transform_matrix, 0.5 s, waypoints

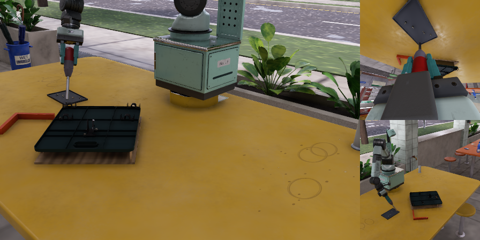R 325 -350 145, 35 31 -88, -86 49 -16, 35. Camera 1030 853 479, -69 -61 -39, -67 74 2
matrix: -0.380 -0.858 0.345 0.325 -0.815 0.487 0.314 -0.350 -0.437 -0.162 -0.885 0.145; gripper: 0.035

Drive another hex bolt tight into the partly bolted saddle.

matrix: -0.383 -0.689 0.615 0.280 -0.434 0.722 0.538 -0.391 -0.815 -0.061 -0.576 0.101; gripper: 0.025
